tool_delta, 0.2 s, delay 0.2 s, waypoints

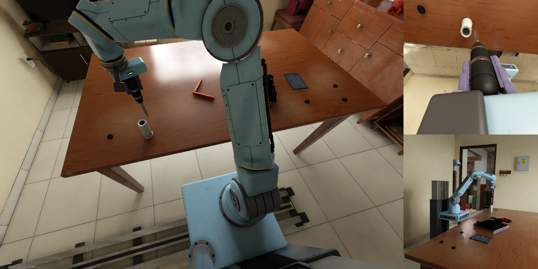R -250 356 409, 0 100 0, 85 0 53, 33. Base. Camera 636, 0 84 54, 100 0 0

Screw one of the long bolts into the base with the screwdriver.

R501597513500499509467 B500500500
